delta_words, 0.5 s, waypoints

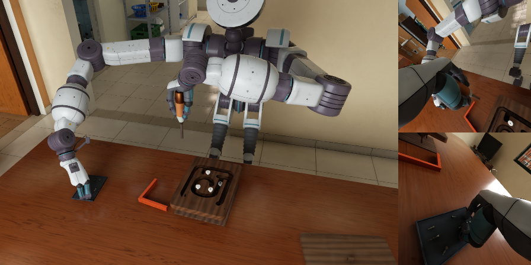R -494 969 973, 0 100 0, 50 0 -86, 2, tips 24 42 134, 27 74 135, 8 54 93. L -78 611 1039, -2 100 -1, 61 0 -79, 25, tips 21 -33 153, 34 -77 154, 9 -78 154. Base. Camera 971, -1 56 83, 100 2 0

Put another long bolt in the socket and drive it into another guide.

R up 1 tipaway 0 open 1t500501499i500500500m500500500 L left 58 up 40 away 53 tipaway 0 close 15t503473492i498512496m500514494 B500500500
